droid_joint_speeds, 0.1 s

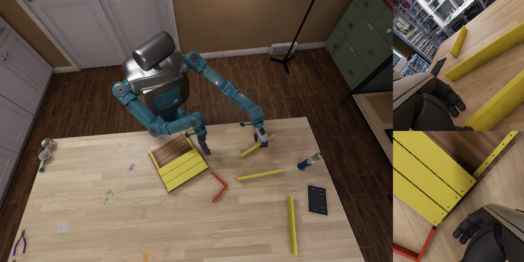R joints 69 -12 -46 78 10 -101 -129, 641 42 140, 93 1 -36, -36 5 -93, 45, tips 15 17 125, 21 76 126, 4 77 125. L joints 66 30 -22 65 33 -67 8, 724 367 69, 9 0 -100, -100 -4 -9, 27, tips 15 -25 124, 21 -68 125, 4 -68 125. Torso joints 190. Base. Camera 960 -146 1157, -42 17 -89, 48 87 -6

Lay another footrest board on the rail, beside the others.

[0.00, 0.00, 0.00, 0.00, 0.00, 0.00, 0.00, 0.53, 0.000, 0.000, 0.000, 0.000, 0.000, 0.000, 0.000, 0.000, 0.000, -0.04, -0.05, -0.01, -0.14, -0.02, 0.16, -0.04, 0.71, 0.000, 0.000, 0.000, 0.000, 0.000, 0.000, 0.000, 0.000, 0.000, 0.000, 0.000, 0.000, 0.00]
